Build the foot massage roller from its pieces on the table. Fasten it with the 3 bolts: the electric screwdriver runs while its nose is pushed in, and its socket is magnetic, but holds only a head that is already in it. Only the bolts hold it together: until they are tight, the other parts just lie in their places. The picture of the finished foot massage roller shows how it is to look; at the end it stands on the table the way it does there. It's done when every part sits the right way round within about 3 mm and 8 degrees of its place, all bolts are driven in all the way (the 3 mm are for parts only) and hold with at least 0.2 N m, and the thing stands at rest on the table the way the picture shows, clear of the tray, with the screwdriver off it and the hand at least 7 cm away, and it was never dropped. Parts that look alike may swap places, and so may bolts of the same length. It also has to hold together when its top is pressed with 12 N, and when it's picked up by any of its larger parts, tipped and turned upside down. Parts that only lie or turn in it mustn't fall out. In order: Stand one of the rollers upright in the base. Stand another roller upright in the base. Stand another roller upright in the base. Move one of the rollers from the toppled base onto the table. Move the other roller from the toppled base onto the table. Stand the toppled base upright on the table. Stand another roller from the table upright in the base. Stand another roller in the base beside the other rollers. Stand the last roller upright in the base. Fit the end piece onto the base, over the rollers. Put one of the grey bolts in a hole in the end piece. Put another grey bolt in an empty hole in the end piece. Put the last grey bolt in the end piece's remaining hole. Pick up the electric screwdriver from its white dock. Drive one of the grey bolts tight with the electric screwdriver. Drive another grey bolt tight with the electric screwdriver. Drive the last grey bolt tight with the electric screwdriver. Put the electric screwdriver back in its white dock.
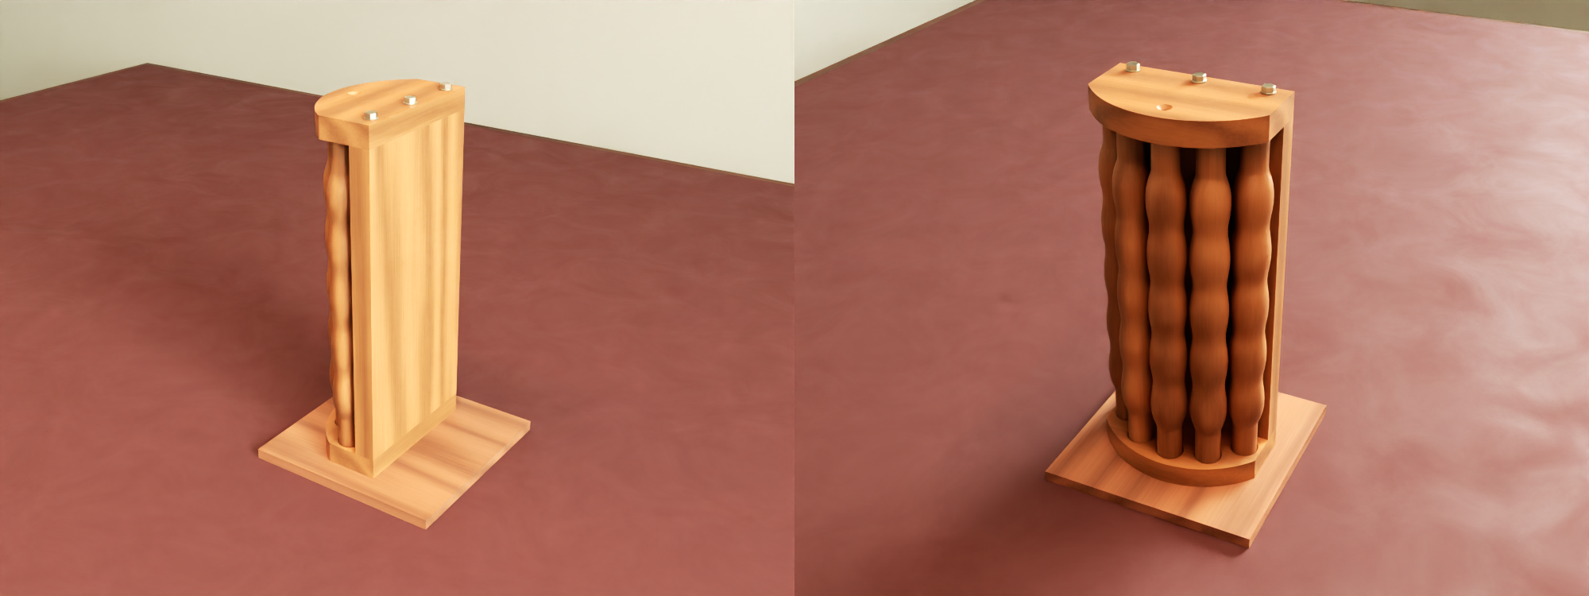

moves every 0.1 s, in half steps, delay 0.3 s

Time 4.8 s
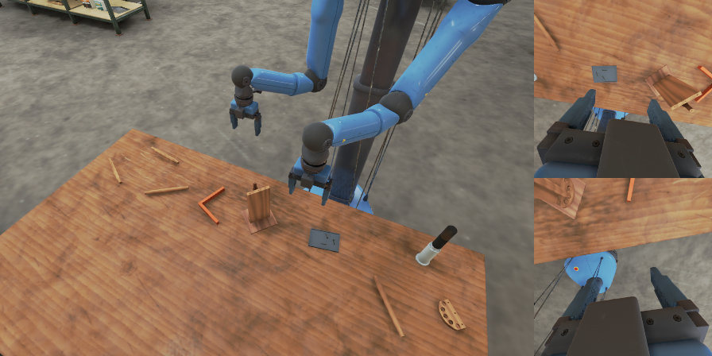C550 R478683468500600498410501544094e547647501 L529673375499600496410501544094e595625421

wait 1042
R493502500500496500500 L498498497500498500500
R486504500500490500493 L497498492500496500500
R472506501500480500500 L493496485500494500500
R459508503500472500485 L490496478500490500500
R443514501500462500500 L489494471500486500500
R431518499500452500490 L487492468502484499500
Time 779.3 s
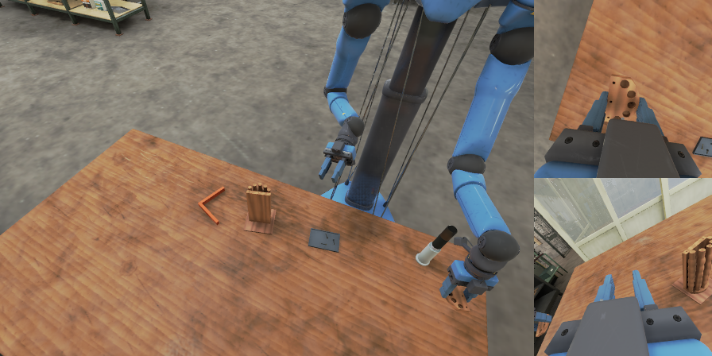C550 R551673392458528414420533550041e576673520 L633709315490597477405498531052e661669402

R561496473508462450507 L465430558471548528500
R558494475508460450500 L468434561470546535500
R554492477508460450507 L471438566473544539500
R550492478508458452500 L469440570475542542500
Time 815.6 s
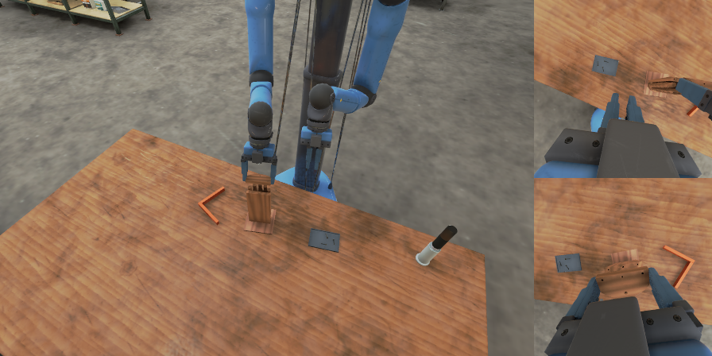C550 R491683401496594465401502516086e494646498 L536672405493592461402501520017e591650479

hold
hold
hold
hold
hold
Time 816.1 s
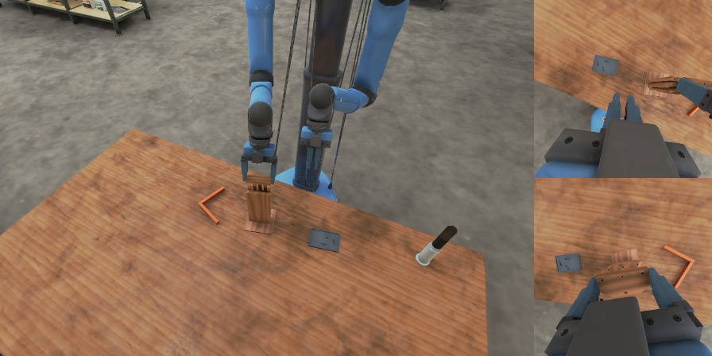C550 R491683401496594465401502516086e494646498 L536672405492592461402501520013e591650479

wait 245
R500502500
R500508500
R500514500501500502500
R499520498
R501520497501500502500
R501516497
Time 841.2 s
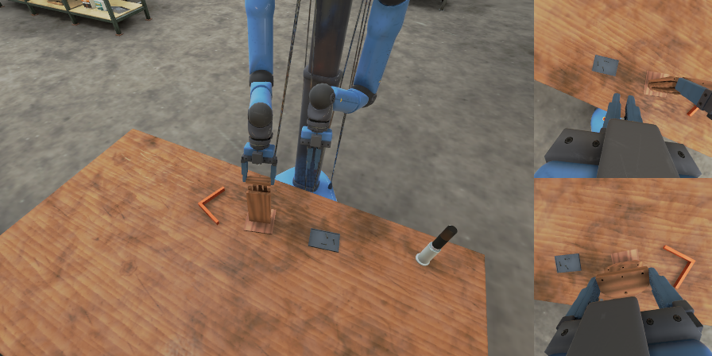C550 R491685401496594465401502516086e494646498 L536672405492592461402501520013e591650479

R500512500
R500506500
R500504500
R500502500
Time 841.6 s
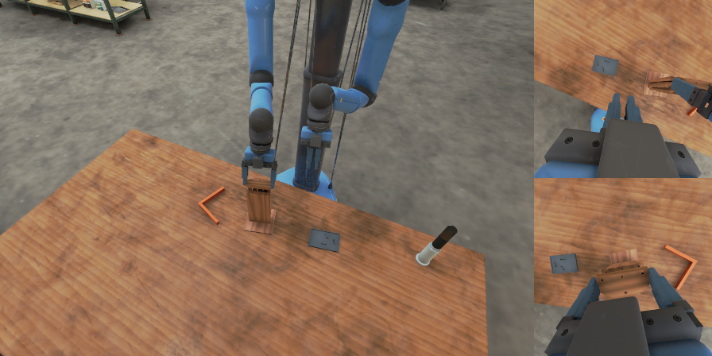C550 R491689400495594466401501516086e494646498 L536672405492592461402501520013e591650479

R500502500
R499502498
R498502497504502500500
R500504496511502498500
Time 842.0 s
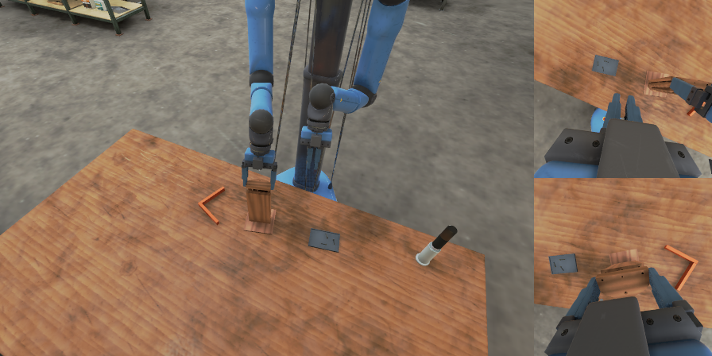C550 R491690400495594466401501516086e494646498 L536672405492592461402501520013e591650479

R500506496515500498500
R499506498519500497500
R499506498521500496500
R499506498521500496500
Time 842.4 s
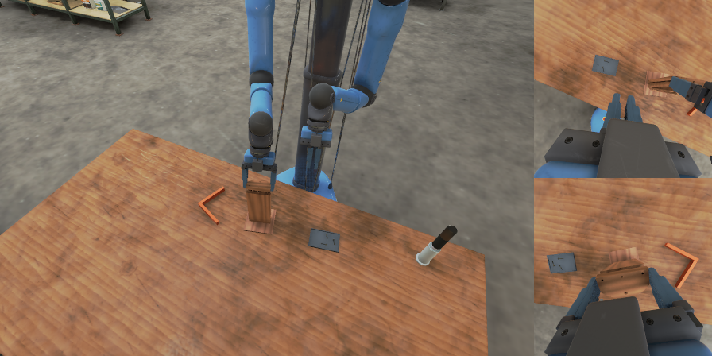C550 R491691400496596473401501517086e494644494 L536672405492592461402501520013e591650479

R499506498522500498500
R499508498522500498500
R500506500517500496500
R500506500511500498500
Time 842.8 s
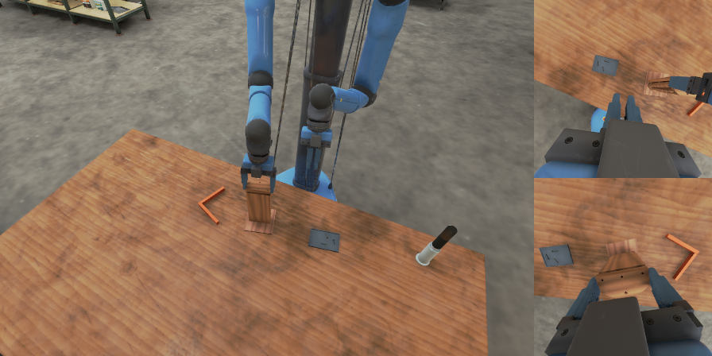C550 R491692400499599490402501517086e493640484 L536672405492592461402501520013e591650479

hold
R500502500503500501500
hold
R500502500500500500500
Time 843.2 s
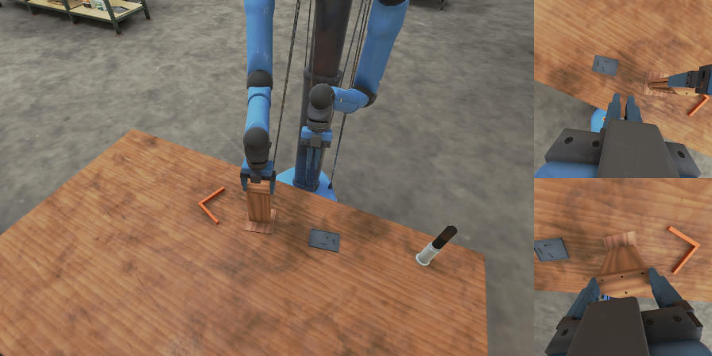C550 R491694399500600499402501517086e493637479 L536672405492592461402501520013e591650479

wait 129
R500504500500498500500
hold
hold
hold
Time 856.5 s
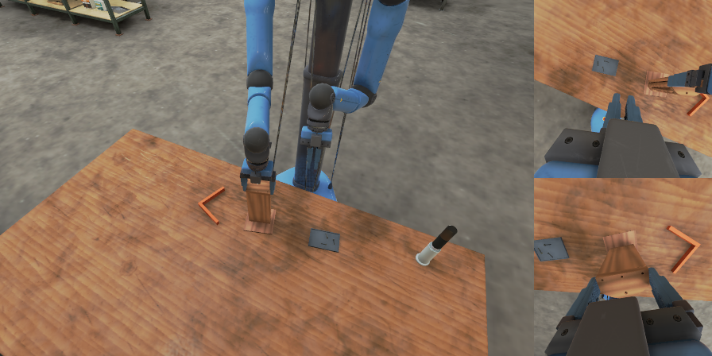C550 R491694399500600499402501517086e493636478 L536672405492592461402501520013e591650479

hold
R500504500500500500514
R500504500500500500504
R500504500500500500508
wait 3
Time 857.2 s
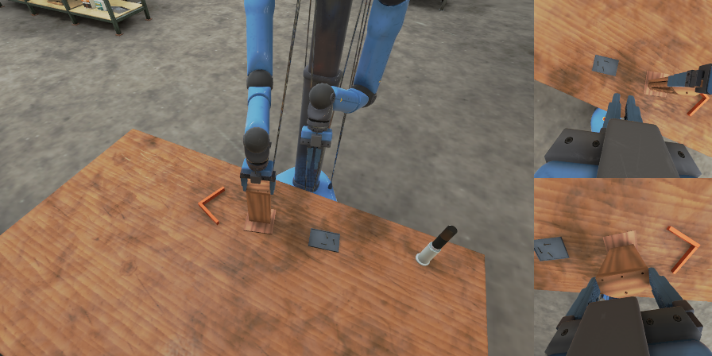C550 R491694399500600499401501517091e493636478 L536672405492592461402501520013e591650479

R500494500
R500484500
R500472500
R502458499
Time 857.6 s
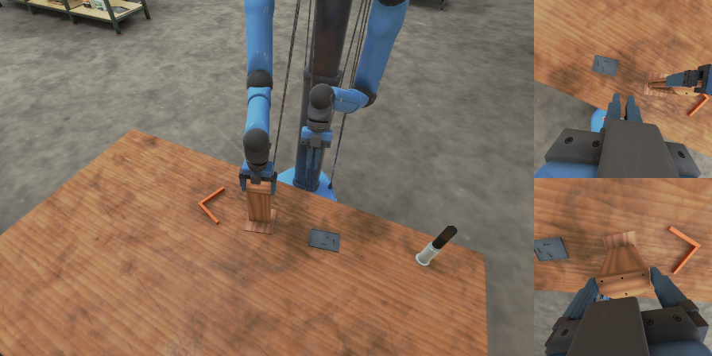C550 R491694399500600499401501517094e493637478 L536672405492592461402501520013e591650479

R502454499
R502462499
R501476502
hold
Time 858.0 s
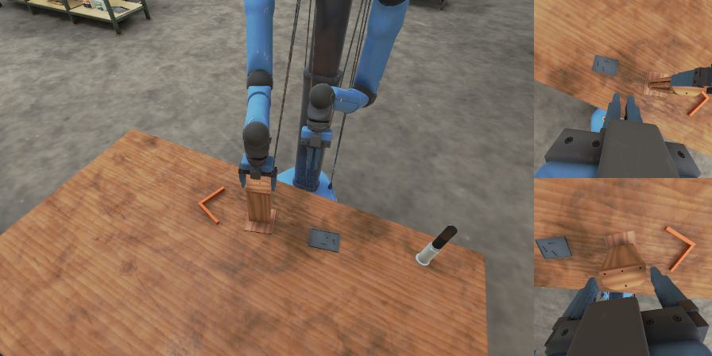C550 R491686399500600499401501517094e493636478 L536672405492592461402501520013e591650479

hold
hold
hold
hold
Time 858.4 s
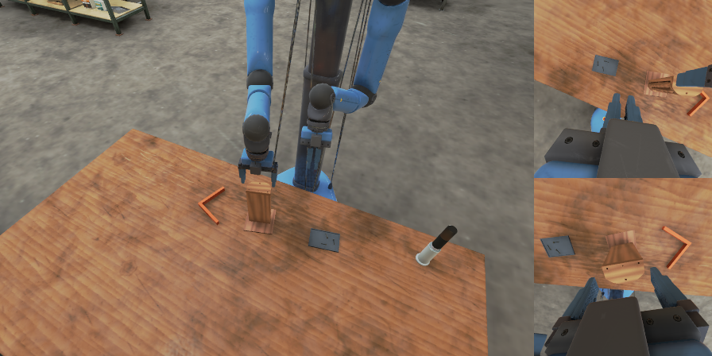C550 R491683399500600499401501517094e493636477 L536672405492592461402501520013e591650479

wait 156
R501494497500498500500
R502488492498496501500
R502478480494490502500
R503464467491486501500
R503448453488482500500
R505440445486476500500
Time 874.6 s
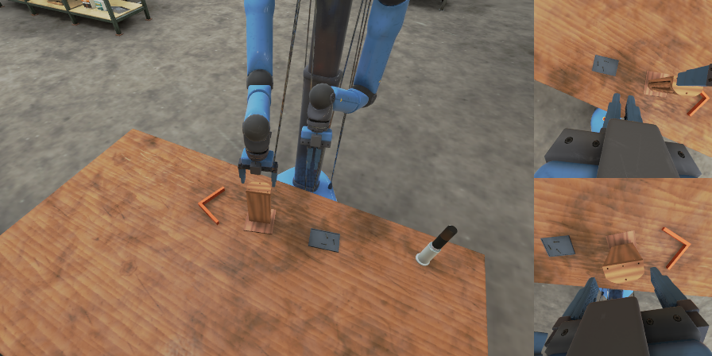C550 R491682398500600499401500515094e493635477 L536672405492592461402501520013e591650479

R507442444486476500500
R508450452488480500500
R507462467490484499500
R504476481493490500500
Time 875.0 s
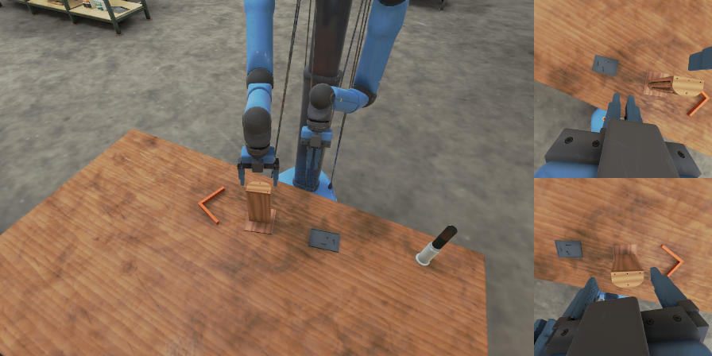C550 R492670387501599488400501498094e493630469 L536672405492592461402501520013e591650479

R501486490496496500500
hold
hold
hold
